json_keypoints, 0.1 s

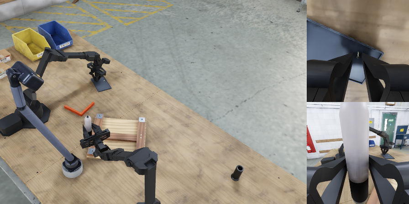R 136 36 209, 23 97 3, 97 -23 0, 32. L 550 456 18, -1 0 -100, -3 100 0, 15. Camera -453 -778 1339, 59 43 -69, 66 -74 10
{"right": {"points": [108.6, -80.8, 206.1, 110.9, 41.9, 209.5, 161.4, 30.0, 209.2]}, "left": {"points": [551.0, 455.7, 137.8, 549.3, 473.3, 17.8, 550.4, 438.2, 17.8]}}

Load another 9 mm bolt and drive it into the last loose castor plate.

{"right": {"points": [106.4, -81.5, 204.3, 113.7, 39.9, 207.7, 153.7, 30.6, 207.4]}, "left": {"points": [550.4, 455.7, 144.9, 549.6, 473.3, 25.0, 550.7, 438.2, 24.9]}}
